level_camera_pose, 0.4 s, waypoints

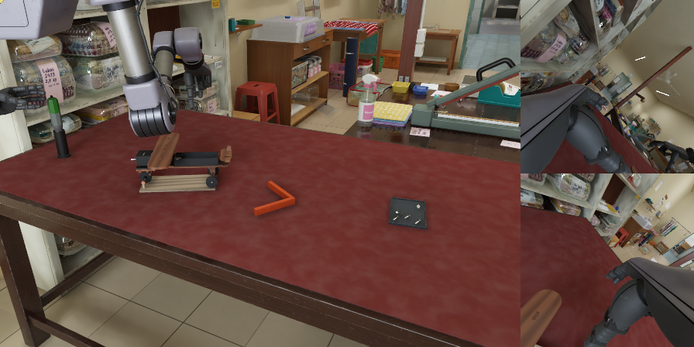R -214 389 1382, 0 100 0, 3 0 100, 96, tips 15 -12 123, 26 106 124, 5 106 125, -11 40 66, -27 38 59. L -731 374 1378, 100 1 -1, -1 6 -100, 96, tips 15 13 123, 26 -105 124, 5 -106 125, -16 -106 122, -39 -99 105. Base. Camera 1391, 0 43 90, 100 1 0
R447597595500600500503500600096t500500500i500500500m500500500r500500500l500500500 L317593595600501499499506400096t500500500i500500500m500500500r500500500l500500500 B500500500

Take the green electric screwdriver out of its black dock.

Rt499501500r500501500 L318594594600501499499506400096l500498499 B535526540
